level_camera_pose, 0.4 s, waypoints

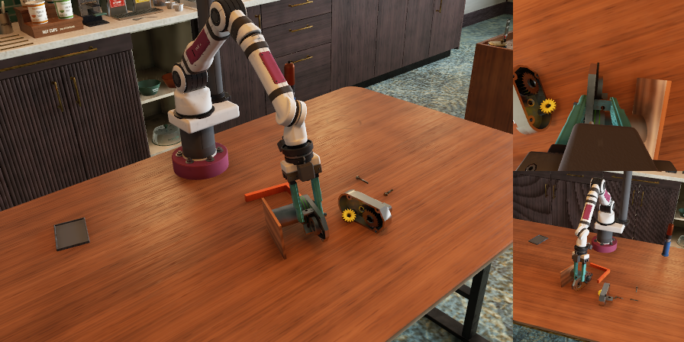R 87 661 971, 15 98 -14, -95 10 -29, 36. Camera 737, -3 49 87, 100 5 0
R522665493515598486405510471036

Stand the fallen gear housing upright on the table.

R518661492530595491408526472000
